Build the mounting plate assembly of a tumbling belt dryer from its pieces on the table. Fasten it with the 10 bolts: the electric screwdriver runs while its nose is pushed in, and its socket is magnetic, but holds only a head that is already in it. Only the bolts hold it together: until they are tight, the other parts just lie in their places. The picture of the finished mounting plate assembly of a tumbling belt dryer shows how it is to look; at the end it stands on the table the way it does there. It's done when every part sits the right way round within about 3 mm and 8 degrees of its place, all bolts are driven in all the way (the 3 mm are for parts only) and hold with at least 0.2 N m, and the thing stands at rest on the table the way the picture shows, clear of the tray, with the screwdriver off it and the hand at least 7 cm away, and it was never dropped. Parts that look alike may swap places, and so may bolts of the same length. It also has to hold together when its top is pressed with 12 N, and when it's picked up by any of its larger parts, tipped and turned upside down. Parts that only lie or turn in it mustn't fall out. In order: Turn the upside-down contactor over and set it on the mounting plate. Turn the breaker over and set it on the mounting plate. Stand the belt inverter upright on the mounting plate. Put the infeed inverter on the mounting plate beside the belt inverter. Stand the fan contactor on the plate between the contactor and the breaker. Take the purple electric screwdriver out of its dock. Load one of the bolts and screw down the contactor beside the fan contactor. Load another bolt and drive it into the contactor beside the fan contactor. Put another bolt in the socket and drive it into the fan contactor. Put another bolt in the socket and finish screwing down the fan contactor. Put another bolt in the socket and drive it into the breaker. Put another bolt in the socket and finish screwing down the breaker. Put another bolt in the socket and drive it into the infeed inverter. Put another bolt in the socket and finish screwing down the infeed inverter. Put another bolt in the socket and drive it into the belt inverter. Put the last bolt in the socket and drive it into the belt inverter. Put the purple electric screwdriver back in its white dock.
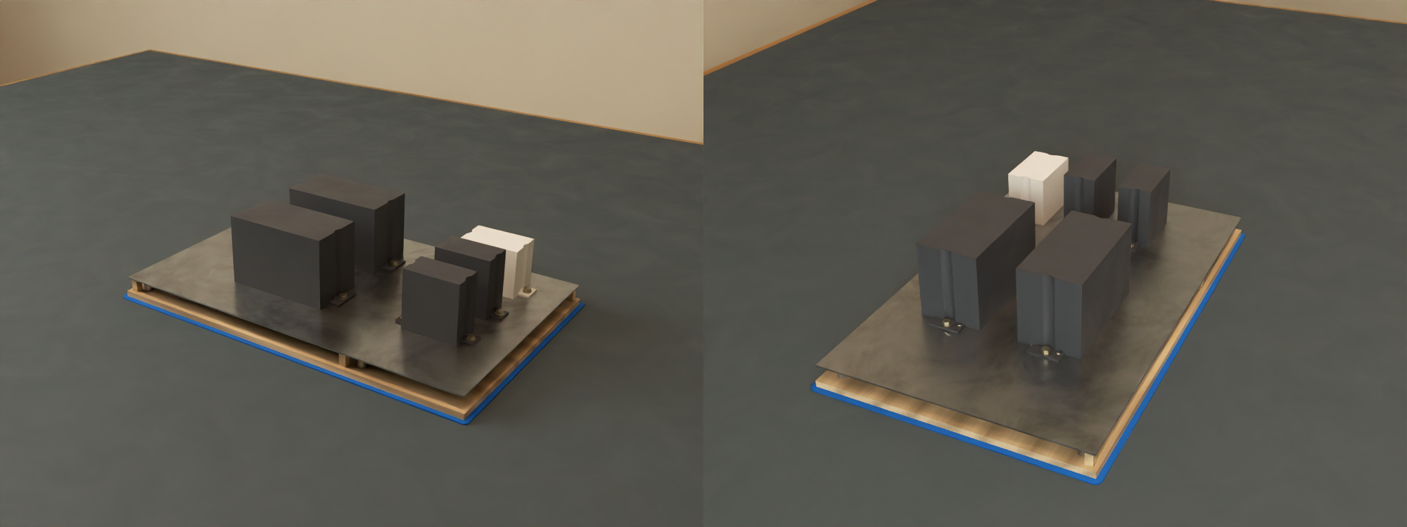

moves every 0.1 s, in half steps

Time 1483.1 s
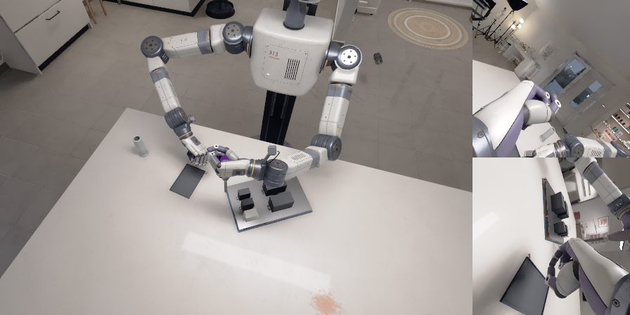C556 R467738399488585448593491464000t518540606i519553607m507544567r490542559l479541554e419671501 L484672376431500573572513568000t536435602i520463570m505465570r491470567l479472567e594708405

R536480482468486510500e500502496
R534478482468486510500
R532478480466484508500
R532482480466484508500
R532482480466484508500
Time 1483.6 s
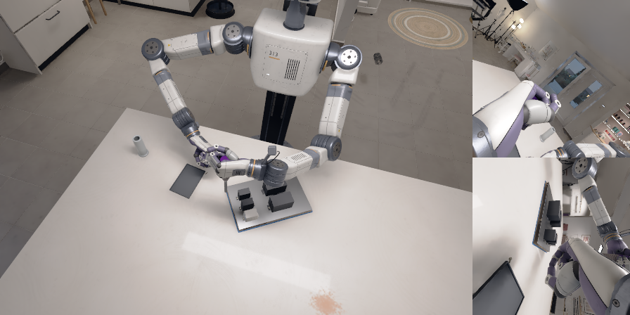C556 R475732393491565425597490480000t518540606i519553607m507544567r490542559l479541554e420673501 L484672376431500573572513568000t536435602i520463570m505465570r491470567l479472567e594708405

R536482482466484508500
R534482484468484508500 Ll499487480
R532480484468484510500
R530480482466484510500
R528482480468484508500
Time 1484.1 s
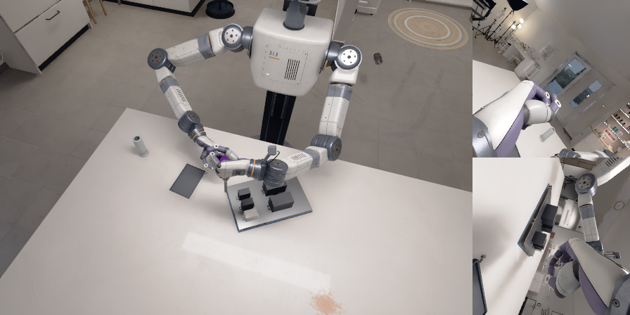C556 R484726388499541409600494496000t518540606i519553607m507544567r490542559l479541554e424687502 L484672376431500573572513568000t536435602i520463570m505465570r491470567l479472567e594708405

R526484482470486508500
R520484484474490506500
R518488488478492506500 Lt497496498
R514492490484494504500
R510496492490494502500
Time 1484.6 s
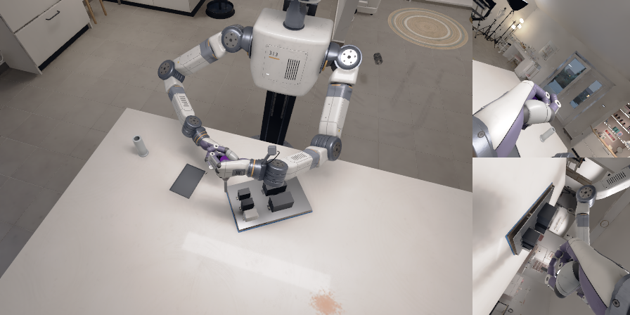C556 R489722384506521402600499506000t518540606i519553607m507544567r490542559l479541554e431702504 L484672376431500573572513568000t536435602i520463570m505465570r491470567l479472567e594708405

R504498496494496502500
Ll498488480
hold
hold
hold
Lt498496497
hold
hold
hold
hold
hold
hold
hold
Lt499497499l499487480
hold
hold
hold
Lr498487483
hold
hold
Ll498488480
hold
Lt498496498
hold
hold
Lm501492487
hold
hold
Lm500492487
hold
Lr499487482
hold
hold
hold
Lt497496497
Ll499487480
Lm499492487
hold
hold
hold
Lt498497498
Lm500492487
hold
Lt498497499l498488480
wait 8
Lt499496498
hold
Ll499487480
hold
hold
hold
hold
hold
R502500498 Ll498488480
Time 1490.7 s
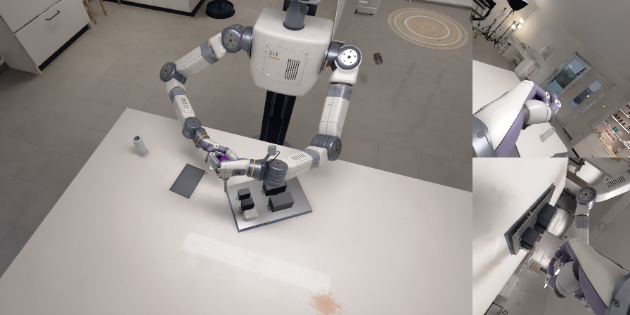C556 R489722383507519402600500508000t518540606i519553607m507544567r490542559l479541554e432703503 L484672376431500573572513568000t536435602i520463570m505465570r491470567l479472567e594708405

R504500496502496500500
R510500490502488502500e502500480
R514502482500482504500
R518504474500476504500
R522508470500472504500 Lt498496498r498487483
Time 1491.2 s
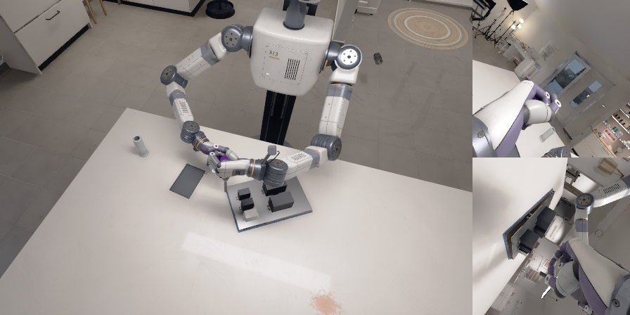C556 R493722380518519404598502519000t518540606i519553607m507544567r490542559l479541554e434705497 L484672376431500573572513568000t536435602i520463570m505465570r491470567l479472567e594708405

R522506470500472504500e515506442
R520504472502474506500
R514500478502478506500
R512500486500484504500
R506498492500492500500
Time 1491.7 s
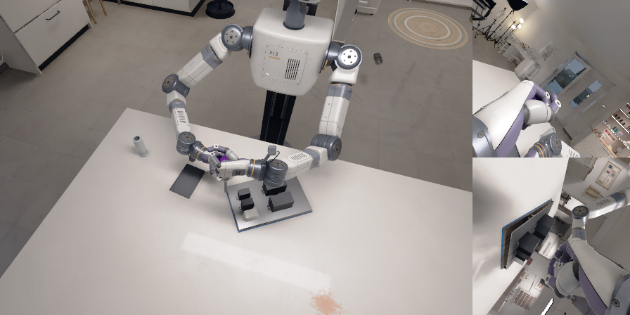C556 R498723374537521409592506539000t518540606i519553607m507544567r490542559l479541554e437706485 L484672376431500573572513568000t536435602i520463570m505465570r491470567l479472567e594708405

hold
R500500500 Lt497496497l499487480
hold
Lr499487483
Lt498497498
hold
hold
hold
Ll498488480
Lt498497499
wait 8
R500500498 Lr499487482l499487480
R500502496 Lm501492487
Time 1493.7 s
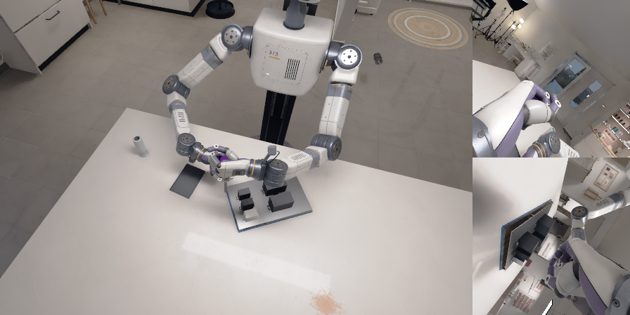C556 R498723373538521410592505540000t518540606i519553607m507544567r490542559l479541554e438706484 L484672376431500573572513568000t536435602i520463570m505465570r491470567l479472567e594708405

R500506490
R500512486
R500514482 Lm500492487
R498516478498500500500
R498512476 Ll498488480
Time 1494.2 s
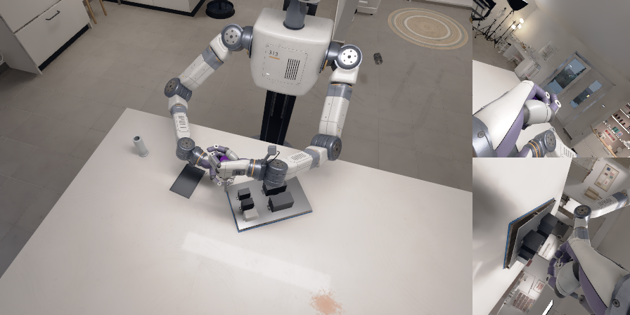C556 R498726369538520410591505540000t518540606i519553607m507544567r490542559l479541554e440708481 L484672376431500573572513568000t536435602i520463570m506465570r491470567l479472567e594708405

R500510476
R500504474500502498500
R498502474 Lr498487482
R496498478
R496496484 Lm499492487
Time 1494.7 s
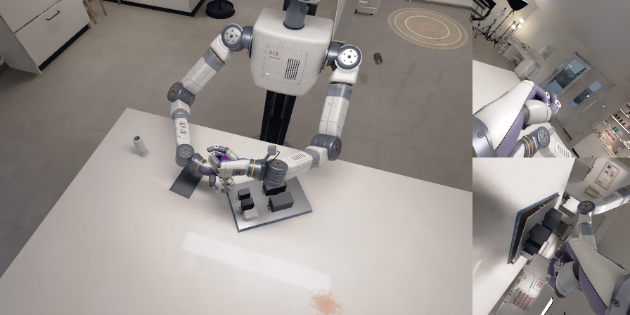C556 R497727363538520409592504539000t518540606i519553607m507544567r490542559l479541554e444709475 L484672376431500573572513568000t536435602i520463570m506465570r491471567l479472567e594708405

R498496492
R500496498
R500496502
R500494502
hold
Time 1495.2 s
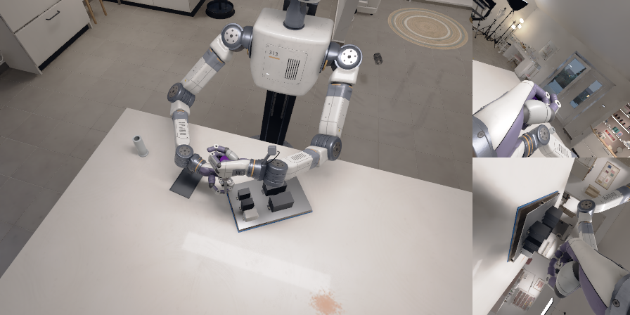C556 R497726362538520409592505539000t518540606i519553607m507544567r490542559l479541554e444709475 L484672376431500573572513568000t536435602i520463570m505465570r491471567l479472567e594708405

R502496500 Lt499496498
R502496500
R500496500 Lm500492487
hold
hold
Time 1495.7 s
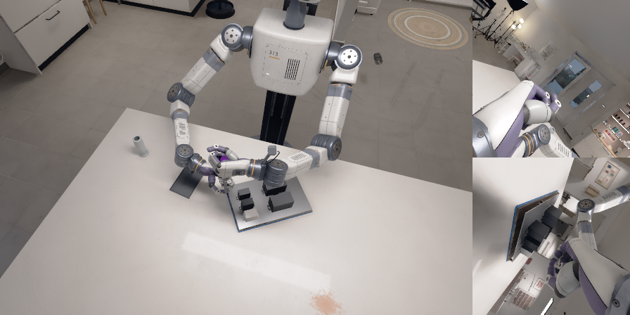C556 R497726362538520409592505539000t518540606i519553607m507544567r490542559l479541554e444709474 L484672376431500573572513568000t536435602i520463570m505465570r491471567l479472567e594708405

Li501493488
Lt498496497
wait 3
Ll499487480
Rt501502499
Rt501505498i501495497m500500499
R500498502i501495496m500500498r500500498l500500499 Lt498497499
Ri501494496m500500497l500501498
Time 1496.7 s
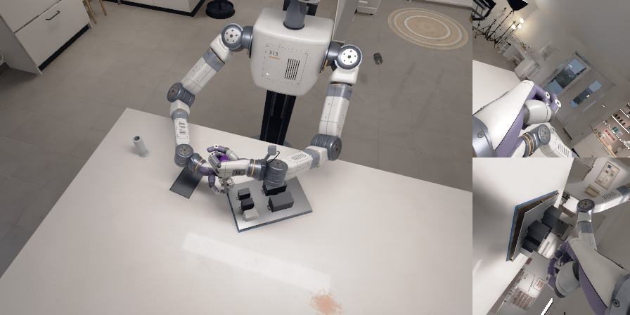C556 R497725362538520409592505539000t518541606i519553607m507544565r490542558l479541553e444709475 L484672376431500573572513568000t536434601i520463570m505465570r491470567l479472567e594708405

Rr500501498
Rm500501498r499501498 Lr499487483
Rl500500499
R502502500
Li501493487
R500502500 Ll498488480
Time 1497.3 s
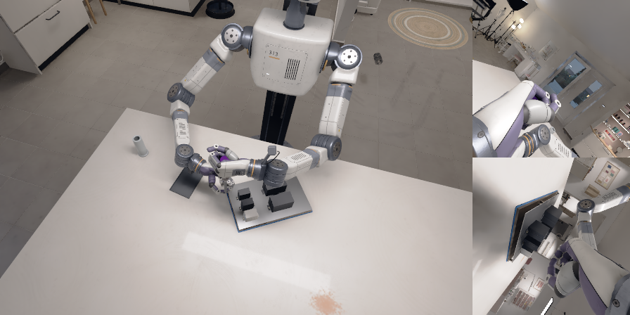C556 R497726362538520409592505539000t518541606i519553607m507545563r489543556l478542551e444709475 L484672376431500573572513568000t536435602i520463570m505465570r491470568l479472567e594708405

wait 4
Lt497497498
hold
hold
R502500498498498500500
R504498498498494500500
R502498502500494500500
R500498506
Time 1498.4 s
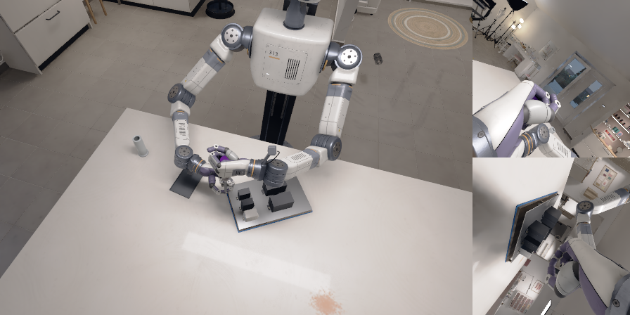C556 R498726362540519410591505542000t518541606i519553607m507545563r489543556l478542551e444709473 L484672376431500573572513568000t535435602i520463570m505465570r491470567l479472567e594708405

R498500506
R496500502 Ll499487480
R496500498500502500500e506508502 Lm501492487
R498500496500504500500t500505498
R502500496500506500500 Lt498497499
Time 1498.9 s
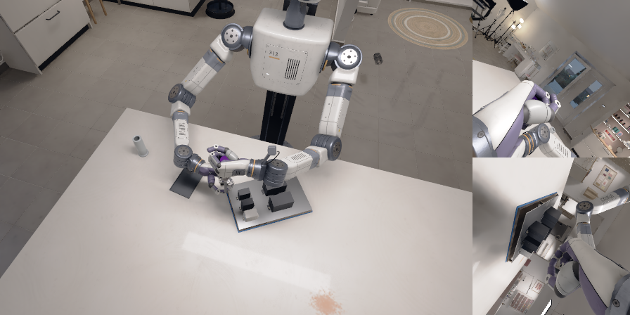C556 R497726362539519410591505541000t518541606i519553607m507545563r489543556l478542551e445710474 L484672376431500573572513568000t535435601i520463570m506465570r491470568l479472567e594708405

R504500498500508500500
R506500504500506500500
R504500506500504500500 Lm500492487r498487482
R500500504500504500500 Lt499496498l498488480
R496500502
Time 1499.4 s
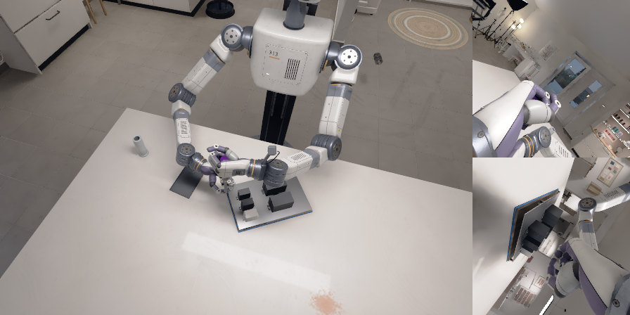C556 R497726362535519408593505536000t518541606i519553607m507545563r489543556l478542551e444711476 L484672376431500573572513568000t536435602i520463570m506465570r491470567l479472567e594708405

R496500500500500500500
R496500498500496500500 Lm499492488
R500498496500494500500
R502498498500494500500
Lt498496497
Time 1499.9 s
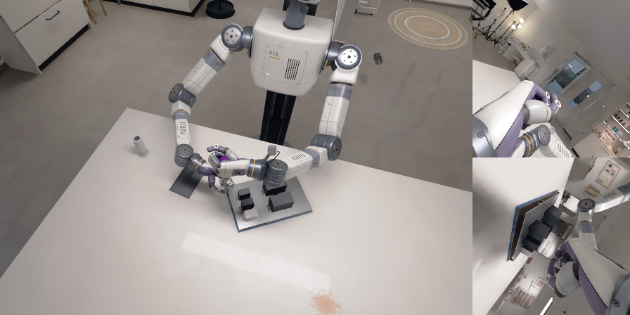C556 R497726362537519409592505539000t518541606i519553607m507545563r489543556l478542551e445710475 L484672376431500573572513568000t536435602i520463570m505465570r491471567l479472567e594708405

R502498502
Li502493487m500492487r499487482
R500500502
R500502500
R500502500
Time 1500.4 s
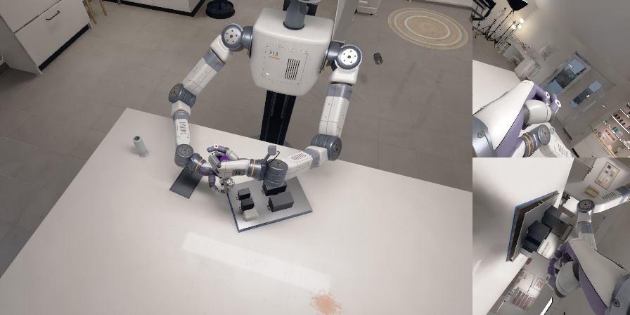C556 R497726362538519410592505539000t518541606i519553607m507545563r489543556l478542551e445710475 L484672376431500573572513568000t536434601i520463570m505465570r491470567l479472567e594708405

hold
R500500500 Li501493487
hold
hold
Lt498497499
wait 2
R502500500500504500500
R504500498500510500500
R502498498500514500500
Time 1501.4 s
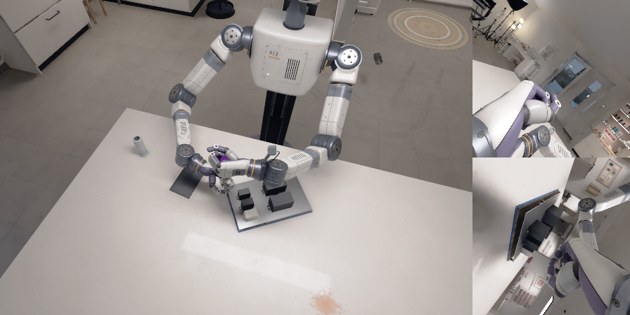C556 R497726362535519408593505537000t518541606i519553607m507545563r489543556l478542551e445711475 L484672376431500573572513568000t536435602i520463570m505465570r491470567l479472567e594708405

R498496498500514500500
R496498502500510500500 Ll499487480
R496500506
R496500506500496500500
R498500506500490500500
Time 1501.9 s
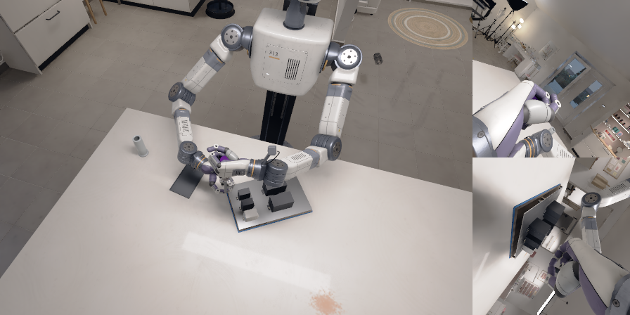C556 R496726362530520407595505531000t518541606i519553607m507545563r489543556l478542551e444711478 L484672376431500573572513568000t536435602i520463570m505465570r491470567l479472567e594708405

R502500504500486500500t500504498
R506498500498482500500
R506498496500480500500
R504500494500482500500
R500500494500486500500 Lt497496498
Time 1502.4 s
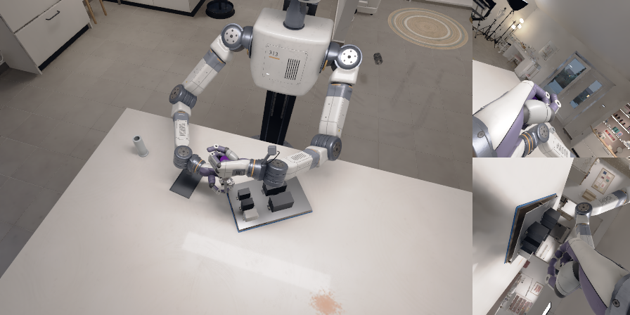C556 R498726362543519412589505545000t518541606i519553607m507545563r489543556l478542551e446710473 L484672376431500573572513568000t536435602i520463570m505465570r491470567l479472567e594708405

R496500496500490500500
R494498500500496500500 Ll498488480
R496498502500504500500
R498500504500510500500
R500500506500516500500 Lt498496497
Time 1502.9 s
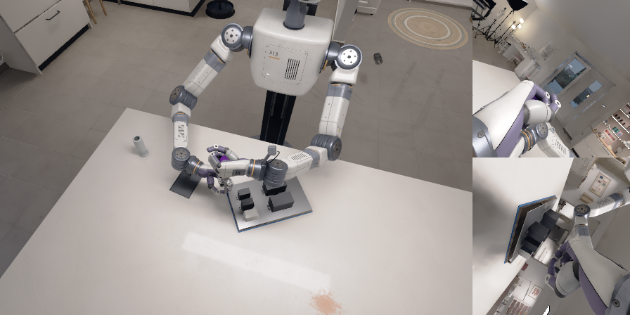C556 R497726362544519412589505546000t518541606i519553607m507545563r489543556l478542551e446710472 L484672376431500573572513568000t536435602i520463570m505465570r491470567l479472567e594708405

R502500506500518500500i501494495 Lm501492487
R506502504500520500500
R506500500500518500500e492502518 Lt498497498
R504500498500514500500 Lm500492487
R502496498500510500500
